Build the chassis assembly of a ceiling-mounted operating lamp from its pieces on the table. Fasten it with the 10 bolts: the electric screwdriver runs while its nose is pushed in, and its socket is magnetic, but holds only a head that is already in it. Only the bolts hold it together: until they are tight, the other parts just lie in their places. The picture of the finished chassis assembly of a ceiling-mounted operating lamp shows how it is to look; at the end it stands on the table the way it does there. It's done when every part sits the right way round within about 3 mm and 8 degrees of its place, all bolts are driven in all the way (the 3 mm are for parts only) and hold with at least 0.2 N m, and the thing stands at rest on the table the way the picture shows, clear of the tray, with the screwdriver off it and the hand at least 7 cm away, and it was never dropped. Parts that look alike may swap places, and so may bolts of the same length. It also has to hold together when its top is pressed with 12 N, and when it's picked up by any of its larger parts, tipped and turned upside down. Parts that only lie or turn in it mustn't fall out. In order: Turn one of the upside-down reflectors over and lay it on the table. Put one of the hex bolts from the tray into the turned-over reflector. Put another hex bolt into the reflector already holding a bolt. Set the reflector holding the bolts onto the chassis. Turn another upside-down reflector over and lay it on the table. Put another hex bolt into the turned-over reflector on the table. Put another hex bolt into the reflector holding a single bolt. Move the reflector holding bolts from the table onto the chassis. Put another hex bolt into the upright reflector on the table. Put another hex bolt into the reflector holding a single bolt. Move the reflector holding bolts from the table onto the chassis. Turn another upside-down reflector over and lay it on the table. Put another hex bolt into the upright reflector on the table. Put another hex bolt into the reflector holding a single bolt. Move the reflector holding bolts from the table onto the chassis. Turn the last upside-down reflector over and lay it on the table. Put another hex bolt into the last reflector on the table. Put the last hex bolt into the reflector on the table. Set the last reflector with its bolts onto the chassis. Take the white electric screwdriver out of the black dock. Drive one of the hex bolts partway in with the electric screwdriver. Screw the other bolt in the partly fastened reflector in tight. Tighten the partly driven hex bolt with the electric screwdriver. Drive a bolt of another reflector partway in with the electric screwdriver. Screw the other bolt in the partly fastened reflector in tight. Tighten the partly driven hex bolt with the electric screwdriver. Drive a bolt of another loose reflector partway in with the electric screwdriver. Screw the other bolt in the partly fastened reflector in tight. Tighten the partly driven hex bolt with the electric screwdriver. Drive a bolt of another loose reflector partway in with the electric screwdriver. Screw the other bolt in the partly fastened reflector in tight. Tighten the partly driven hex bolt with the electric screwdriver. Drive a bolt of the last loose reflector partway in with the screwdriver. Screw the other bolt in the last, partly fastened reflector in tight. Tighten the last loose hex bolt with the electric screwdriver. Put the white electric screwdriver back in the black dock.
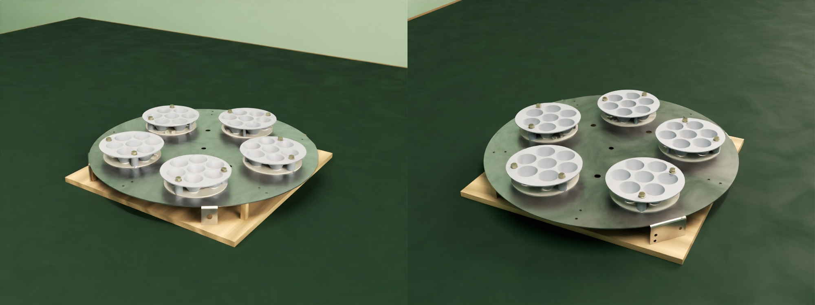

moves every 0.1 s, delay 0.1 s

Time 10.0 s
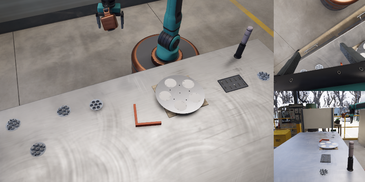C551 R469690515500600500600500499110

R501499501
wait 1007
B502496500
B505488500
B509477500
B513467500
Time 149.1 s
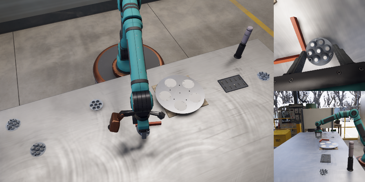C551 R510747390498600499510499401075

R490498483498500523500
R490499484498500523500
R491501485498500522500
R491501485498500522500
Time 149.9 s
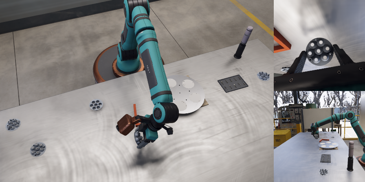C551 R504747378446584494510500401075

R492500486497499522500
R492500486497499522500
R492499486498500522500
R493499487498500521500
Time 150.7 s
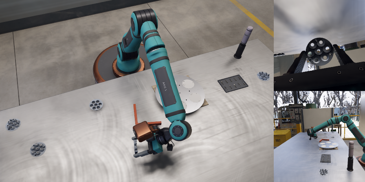C551 R500748369414550490511499401075

R501505500500500501500
R506503501500500498500
R509504502500500496500
R512504502501500494500
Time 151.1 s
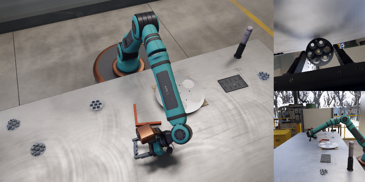C551 R501750369412547490511500401075

R513504502501500491500
R515503502501500488500
R515503502501500484500
R513502502501500484500
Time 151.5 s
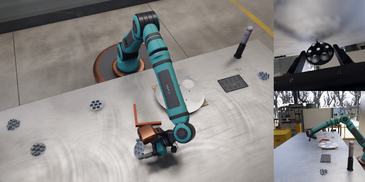C551 R506752369418556491511500401075

R510500502501500485500
R508500502501500487500
R508501502501500487500
R509502502501500484500
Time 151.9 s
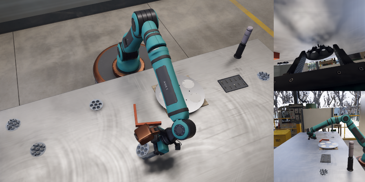C551 R510753369429570492511500401075

R510503502502500481500
R510503502502500479500
R509503501502500478500
R508503501502500477500
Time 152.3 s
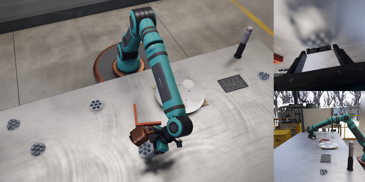C551 R514754370446584494510500401075

R507503501502500477500
R506503502502500477500
R504503502502500477500
R503502501501500478500
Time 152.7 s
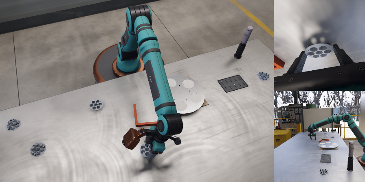C551 R517756370472596497511500401075

R502502501501500479500
R502501501501500483500
R500501501501500487500
R500500501501500492500
